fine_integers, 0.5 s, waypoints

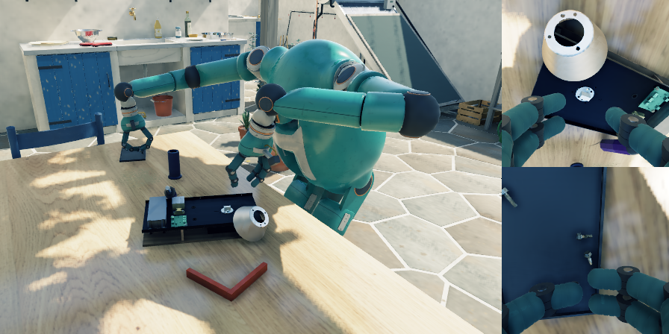R 497 -445 24, -14 8 -99, -96 24 16, 4, tips 0 -11 129, 12 10 130, -12 10 130. L 423 233 156, 11 -31 -94, 99 6 10, 36, tips 0 27 145, 12 -26 147, -12 -26 147. Base. Camera 892 1031 590, -48 -78 -39, -86 52 1
49667,-44471,2407,18907,-24193,-2290,382,0,-1091,12941,1152,1015,13048,-1151,986,13041,42348,23327,15559,19602,20466,-2102,3576,0,2704,14541,1151,-2571,14688,-1151,-2592,14651,0,0,0

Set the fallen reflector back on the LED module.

49671,-44472,2405,18904,-24184,-2282,387,0,-1056,12907,1151,940,13015,-1152,930,13065,41674,25506,15000,12522,24807,-4666,3562,0,2664,14531,1152,-2545,14675,-1152,-2565,14638,-5,0,0
